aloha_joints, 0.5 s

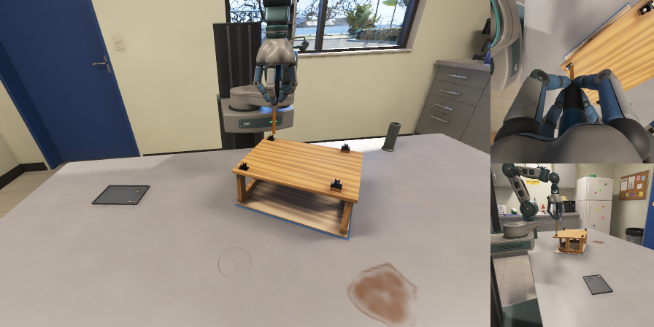R joints -45 66 -29 135 0 74 7, 355 51 276, 0 0 -100, 88 -47 0, 16, tips 0 -17 155, 18 0 155, 0 18 155, -18 0 155. Torso joints 584. Base. Camera 1024 -125 448, -86 10 -51, 14 99 -4
[-0.794, 1.155, -0.502, 2.356, 0.000, 1.288, 0.119, 0.10, 0.000, -0.017, 0.155, 0.018, 0.000, 0.155, 0.000, 0.018, 0.155, -0.018, 0.000, 0.155, 0.584, 0.000, 0.000, 0.000]

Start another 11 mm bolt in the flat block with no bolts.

[-0.793, 1.153, -0.503, 2.345, 0.002, 1.301, 0.120, 0.01, 0.001, 0.002, 0.144, -0.015, -0.003, 0.132, 0.004, -0.014, 0.132, 0.013, -0.003, 0.134, 0.585, 0.000, 0.000, 0.000]
